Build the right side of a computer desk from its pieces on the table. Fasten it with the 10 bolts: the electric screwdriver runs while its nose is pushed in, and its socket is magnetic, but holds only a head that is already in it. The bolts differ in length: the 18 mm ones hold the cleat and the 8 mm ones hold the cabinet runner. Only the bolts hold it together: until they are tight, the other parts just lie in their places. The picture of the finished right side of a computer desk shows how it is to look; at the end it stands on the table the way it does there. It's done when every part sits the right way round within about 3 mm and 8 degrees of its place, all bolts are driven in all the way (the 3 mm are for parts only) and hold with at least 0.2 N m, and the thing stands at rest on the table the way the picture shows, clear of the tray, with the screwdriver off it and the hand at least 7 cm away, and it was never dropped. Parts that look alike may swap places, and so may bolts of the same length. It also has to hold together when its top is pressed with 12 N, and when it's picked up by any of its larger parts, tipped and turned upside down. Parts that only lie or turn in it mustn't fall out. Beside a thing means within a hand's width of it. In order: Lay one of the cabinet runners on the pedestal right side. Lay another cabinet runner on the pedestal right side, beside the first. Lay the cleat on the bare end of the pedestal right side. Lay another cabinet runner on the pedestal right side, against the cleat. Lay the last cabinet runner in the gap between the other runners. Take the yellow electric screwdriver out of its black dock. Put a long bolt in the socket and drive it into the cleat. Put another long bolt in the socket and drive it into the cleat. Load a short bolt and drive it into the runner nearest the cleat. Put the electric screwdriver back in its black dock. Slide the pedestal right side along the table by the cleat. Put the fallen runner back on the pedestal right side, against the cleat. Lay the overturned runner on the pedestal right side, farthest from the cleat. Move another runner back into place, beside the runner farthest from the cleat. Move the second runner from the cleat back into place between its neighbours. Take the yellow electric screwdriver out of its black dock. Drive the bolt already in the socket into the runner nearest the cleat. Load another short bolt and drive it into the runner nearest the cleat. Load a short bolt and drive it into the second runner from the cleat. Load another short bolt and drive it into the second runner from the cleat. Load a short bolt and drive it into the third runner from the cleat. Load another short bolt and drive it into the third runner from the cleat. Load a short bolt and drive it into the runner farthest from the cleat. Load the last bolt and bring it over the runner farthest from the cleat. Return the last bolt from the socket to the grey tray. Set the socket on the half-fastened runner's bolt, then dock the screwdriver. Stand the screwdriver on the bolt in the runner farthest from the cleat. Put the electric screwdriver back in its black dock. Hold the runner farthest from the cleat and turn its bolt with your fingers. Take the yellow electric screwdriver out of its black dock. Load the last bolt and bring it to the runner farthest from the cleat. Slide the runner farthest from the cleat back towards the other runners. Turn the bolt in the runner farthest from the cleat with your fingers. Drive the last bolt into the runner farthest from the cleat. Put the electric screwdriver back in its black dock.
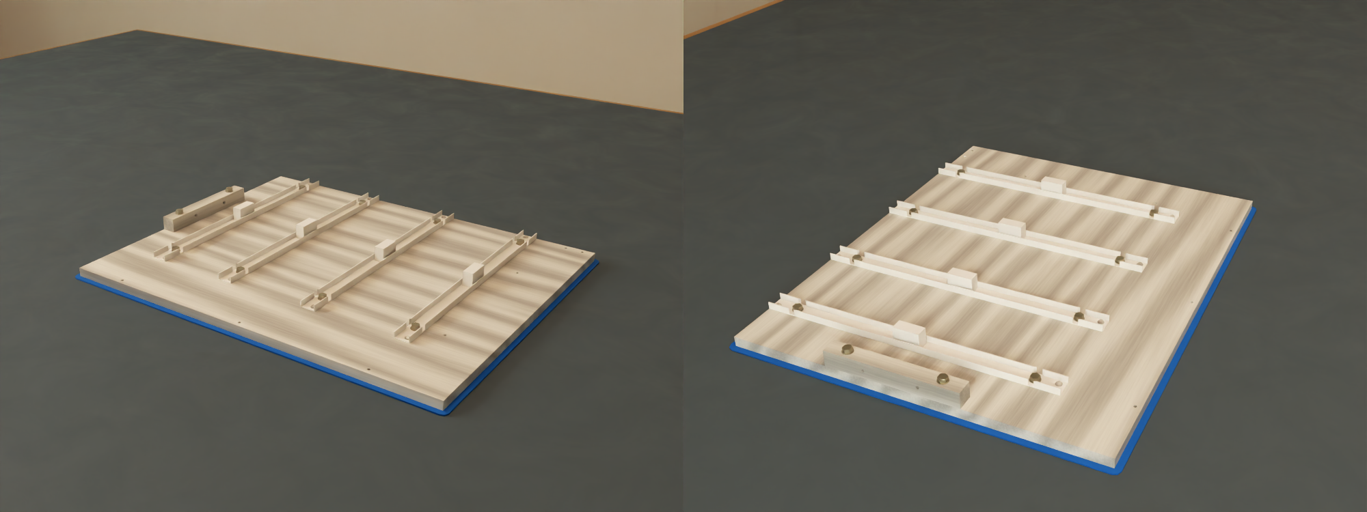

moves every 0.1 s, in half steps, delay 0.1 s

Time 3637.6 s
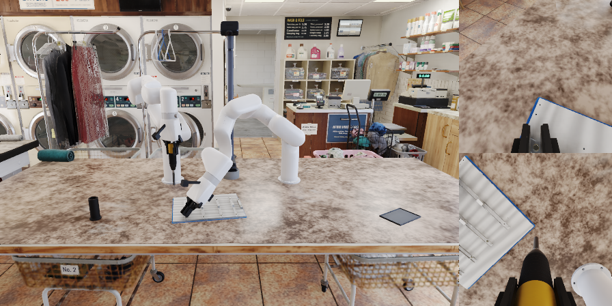C516 R432597605502600500418501557035e382536700 L453647546442571459442500581010e520554651

hold
hold
hold
hold
hold
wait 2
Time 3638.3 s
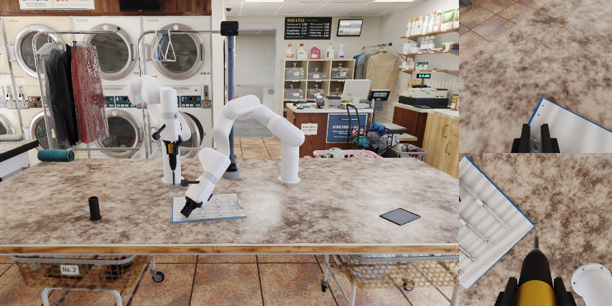C516 R432597605502600500418501557035e382536700 L453647546444571457440500580010e519555651

L500500500500500500490
hold
L498502500
hold
L500504500
L500504500
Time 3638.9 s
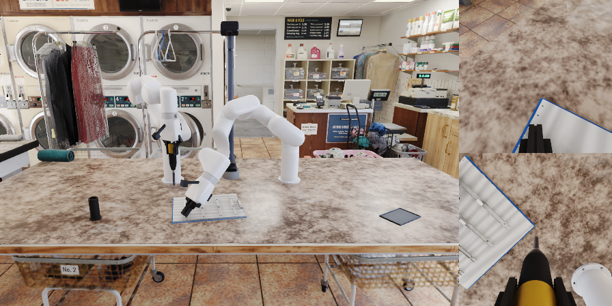C516 R432597605502600500418501557035e382536700 L453648546444570457440500580000e519555651

L500506500
L500506500
L502508500500502498500
L502508500500516498500e506494485
L502508500502530500500
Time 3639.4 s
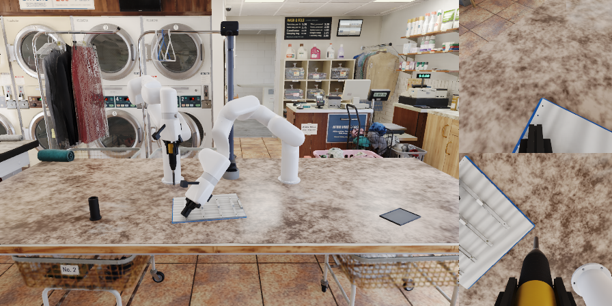C516 R432597605502600500418501557035e382536700 L453648546442571460444501583000e519555650

L504508501502536500500
L501508502500538498500
L501508502500538498500
L503508503502538500500
L503508503502538500500
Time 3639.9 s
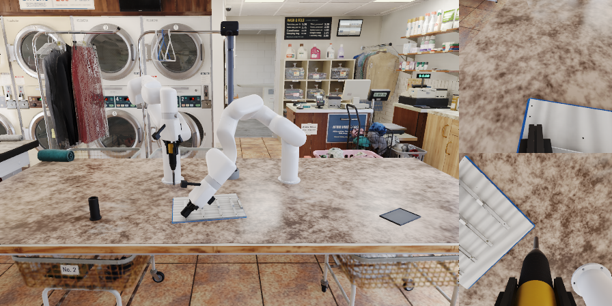C516 R432597605502600500418501557035e382536700 L453648546432571480472501596000e521554644

L501508502500538498500e510508461
L501508502500538498500
L503508503502538500500
L503508503502538500500
L503508503500538500500
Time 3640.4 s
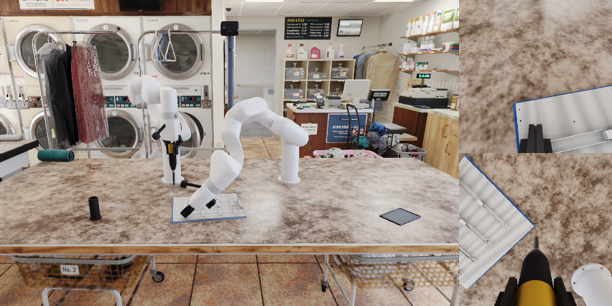C516 R432597605502600500418501557035e382536700 L452648546429570507510500600000e524558632

L503508503500538498500
L503508503500532498500
L504508501500520498500
L504506501
L504504501
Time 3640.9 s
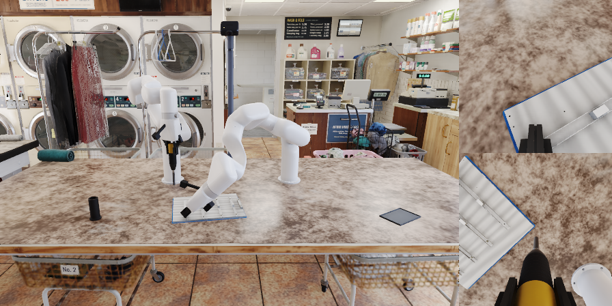C516 R432597605502600500418501557035e382536700 L452648546433571522532501595000e526563625

L503502503
L501500502
L501498502502500500514
L500496500502500500504
L500494498500496500500
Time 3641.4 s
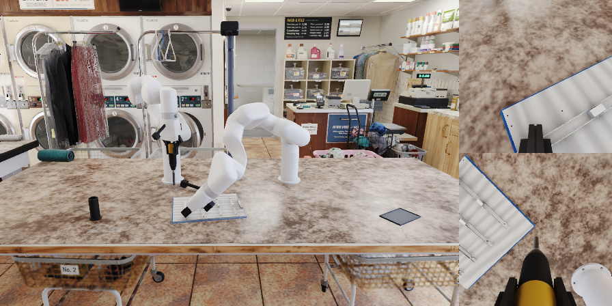C516 R432597605502600500418501557035e382536700 L453648547433571523532500595001e526563626

L498496500498484500500
L498500500500470500500
L498500501500464500500
L500498498500464500500
L500500500500464500500e495474536
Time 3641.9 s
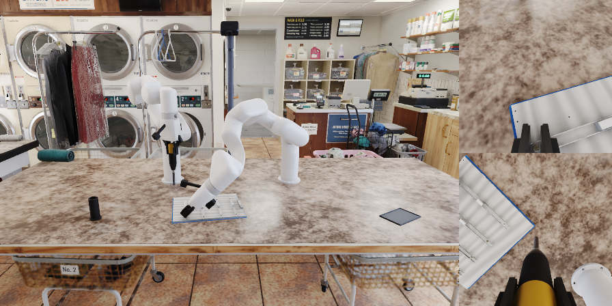C516 R432597605502600500418501557035e382536700 L453647546430571507510500599010e524558632

L500502500498462500500
L498500500498462500500
L498500501500462500500
L502500499500462500500
L500500500500464500500
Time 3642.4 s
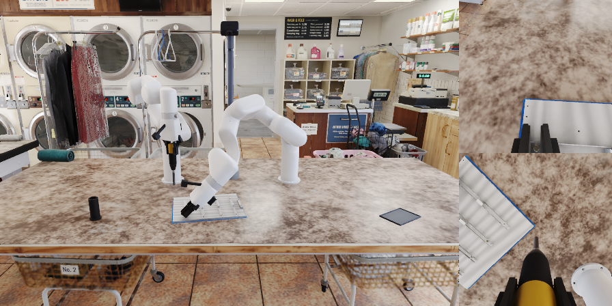C516 R432597605502600500418501557035e382536700 L453647546432571483475500597010e522553642

L498502501500464500500
L498500500498464500500e492502525
L500502500499462498500
L500500500498466500500
L497500503500480500500
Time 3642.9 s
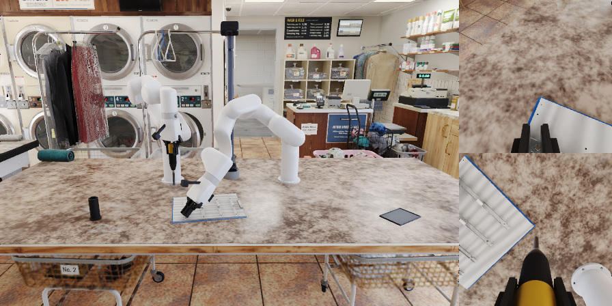C516 R432597605502600500418501557035e382536700 L453647546442571461444500583010e520554649

L498502500
hold
hold
hold
hold
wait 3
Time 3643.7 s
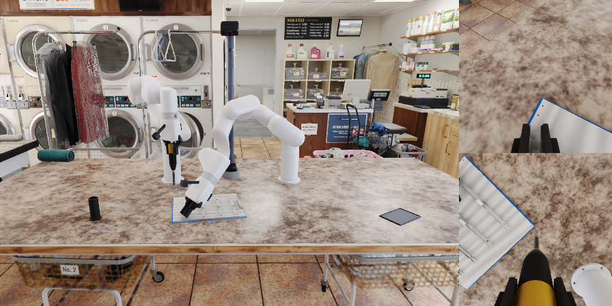C516 R432597605502600500418501557035e382536700 L453647546444571457439500580010e519555651

hold
hold
hold
hold
hold
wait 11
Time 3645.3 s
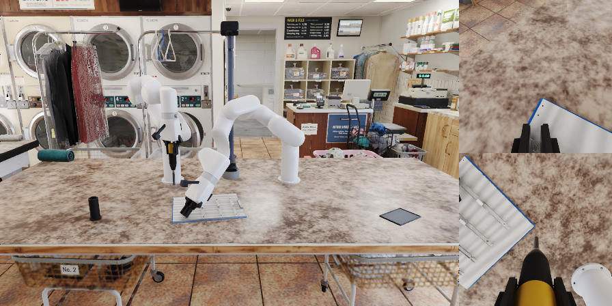C516 R432597605502600500418501557035e382536700 L453648546444571457439500580010e519555651

hold
hold
hold
hold
hold
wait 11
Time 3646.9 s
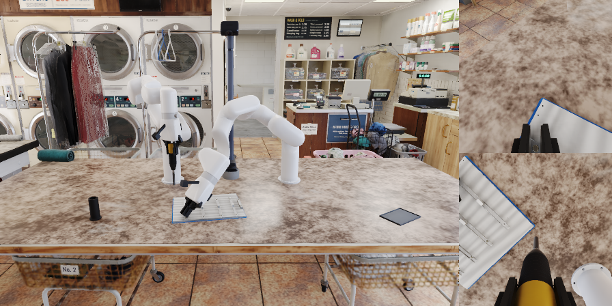C516 R432597605502600500418501557035e382536700 L453647546444571457439500580010e519555651

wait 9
L500500500500500500490
L500500500500502500500
L500500500500506500500
L502502499500508500500
L502502499500510500500
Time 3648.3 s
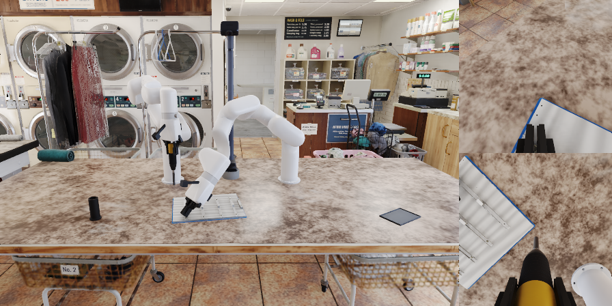C516 R432597605502600500418501557035e382536700 L453648546443571459441500581000e519555651

L500504502500508500500
hold
L500506500
L500508500
L500508500500510500500
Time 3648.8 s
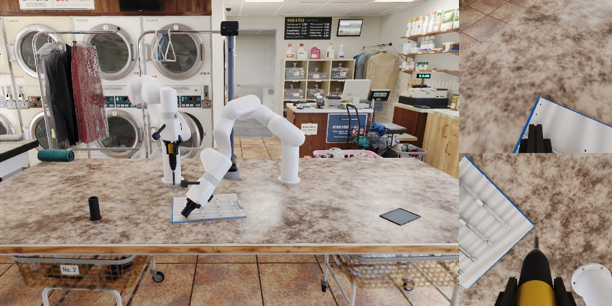C516 R432597605502600500418501557035e382536700 L453648546441571461445500584000e519555650

L500508500500526500500
L502508500500536500500e510496469
L502508500500538498500
L501508502500536498500
L501508502502536499500
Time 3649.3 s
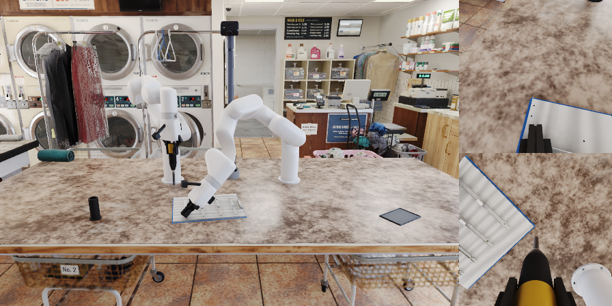C516 R432597605502600500418501557035e382536700 L453648546433571475466501594000e521554645

L501508502502538500500
L503508503500538500500
L503508503500538500500
L503508503500538498500e511518457
L503508503500538498500
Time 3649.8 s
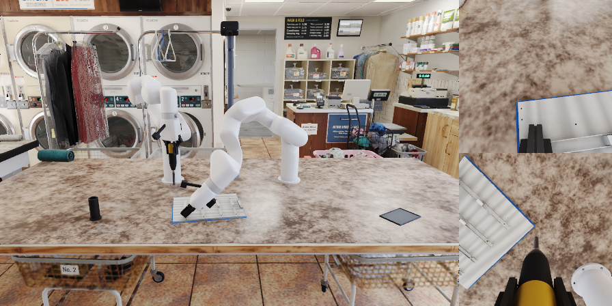C516 R432597605502600500418501557035e382536700 L453648546429570499500501600000e523557636

L503508503502538500500
L503508503502526500500
hold
L501504502500502498500
L501502502
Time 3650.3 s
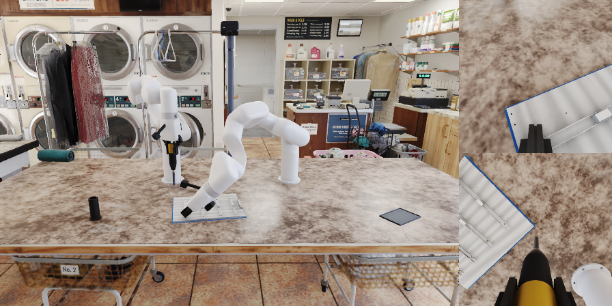C516 R432597605502600500418501557035e382536700 L453648546431570518525501597000e525561628

L500500502
L500498502500500500514
L500496500500500500510
hold
L499496498500490500500
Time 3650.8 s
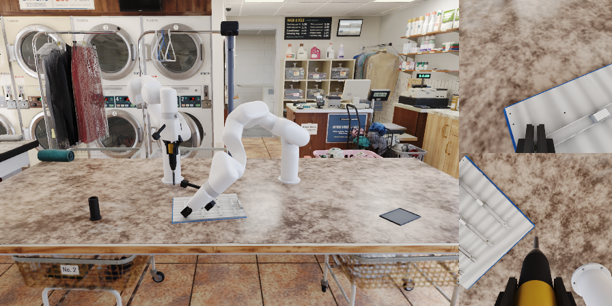C516 R432597605502600500418501557035e382536700 L453648547432571518525500597007e525561628

L500498500500474500500
L498498501500464500500
L500500500500462500500
L500500498498464500500
L500500500498464500500
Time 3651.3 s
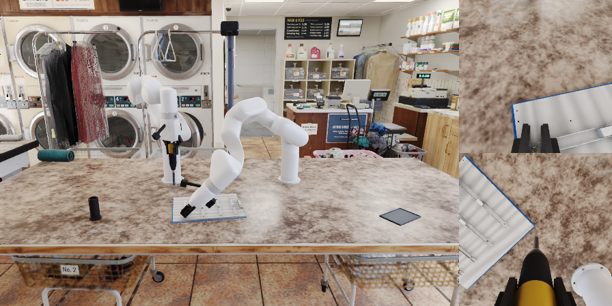C516 R432597605502600500418501557035e382536700 L453647547429571502503500600010e523556635

L498500501500462500500e496484534
L500502498500462500500
L500500498500462500500
L500502502500464498500
L498500500498462500500
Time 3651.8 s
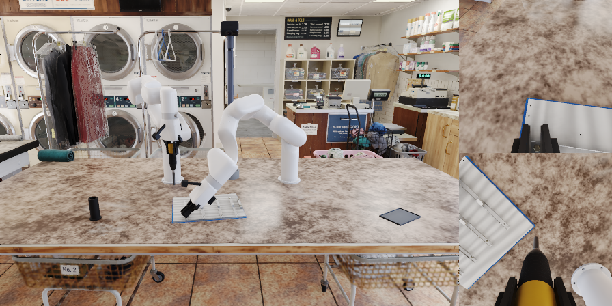C516 R432597605502600500418501557035e382536700 L453647546433571478468500595010e522553644

L500502500498462500500
L500504502500474498500
hold
L499498498498498500500
hold
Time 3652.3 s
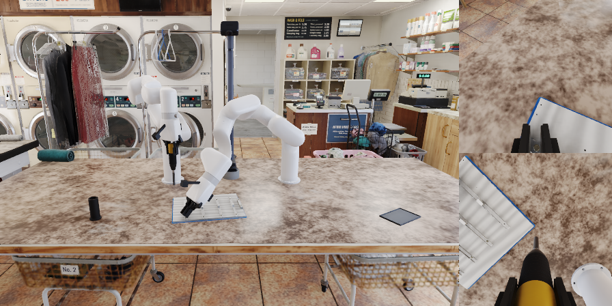C516 R432597605502600500418501557035e382536700 L453647546441571461445500583010e519555650

hold
hold
hold
hold
L500500500500500500490
hold
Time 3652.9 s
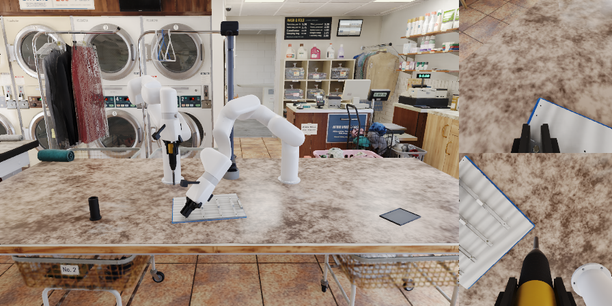C516 R432597605502600500418501557035e382536700 L453647546441571461445500584010e519555650

L500502502
L500504502
hold
L500504500
L500506498
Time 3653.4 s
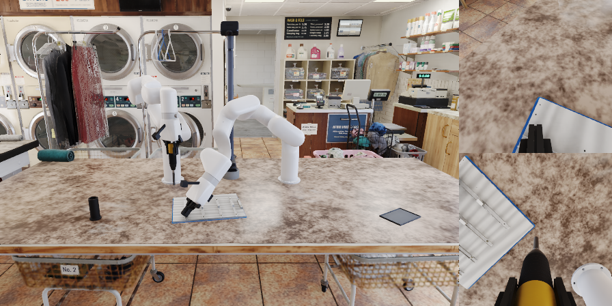C516 R432597605502600500418501557035e382536700 L453648546441571461445500584000e519555651

L502508499
L504508499500508500500e505496487
L504508501500522500500
L502508500500534498500
L502508500500538498500
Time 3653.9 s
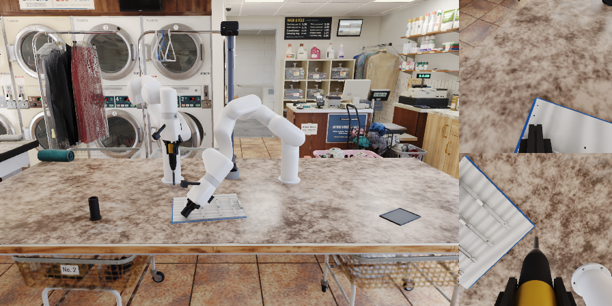C516 R432597605502600500418501557035e382536700 L453648546437570467455501589000e520554648

L502508500502538499500
L502508500502538500500
L504508501500536500500
L504508501500536498500
L504508501500538498500
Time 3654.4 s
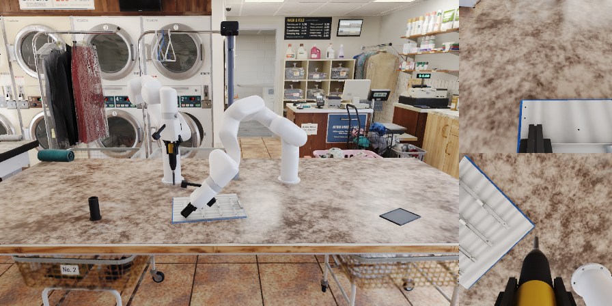C516 R432597605502600500418501557035e382536700 L452648546430571493491501600000e522556639

L504508501500538500500e511518455
L504508501500538500500
L504508501500538498500
L505508503500528498500
L506508501502514499500
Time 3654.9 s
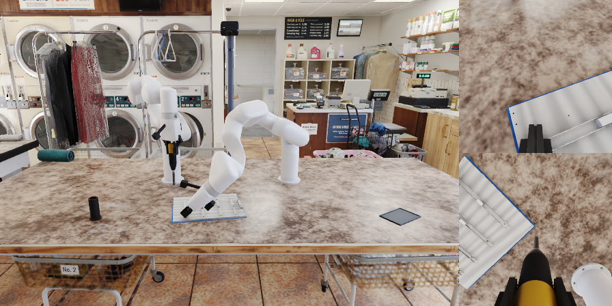C516 R432597605502600500418501557035e382536700 L452648546431571515522501597000e524560630

L504506501
L504502501
L502500500
L502498500
L500496500500500500504
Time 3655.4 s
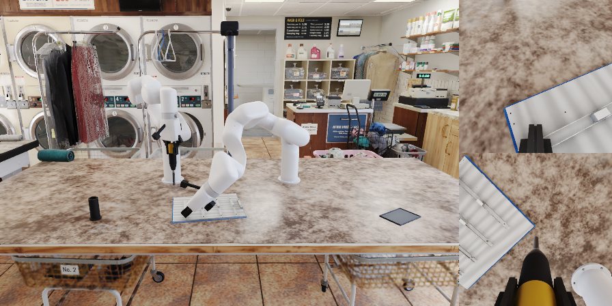C516 R432597605502600500418501557035e382536700 L453648547432571518526500597000e525562628

hold
L498496500500492500500
L500498500500476500500
L498498501500466500500
L500500500498464500500
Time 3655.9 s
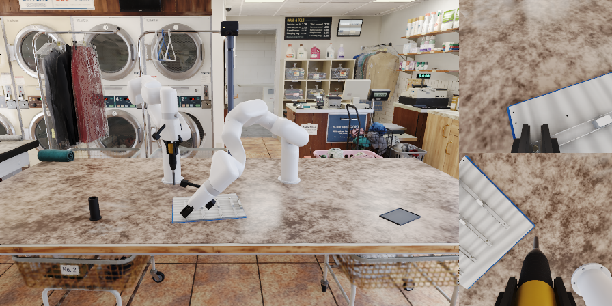C516 R432597605502600500418501557035e382536700 L453647547430571508511500599010e524558633

L500500498498462500500
L500500500500462500500
L500500500500462500500e496484532
L500500500498462500500
L498502501498464500500
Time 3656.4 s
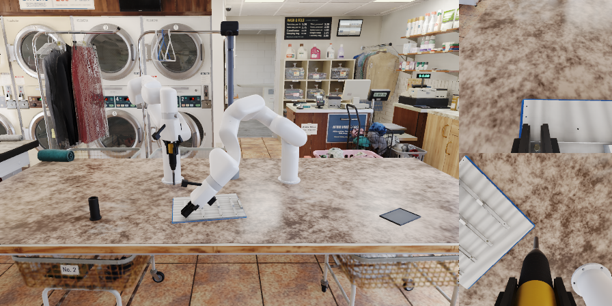C516 R432597605502600500418501557035e382536700 L453647546431571486479500598010e522554641

L498502500500464500500
L500500498500462500500
L500502500500462498500
L500502502499472498500
L500500500498486500500
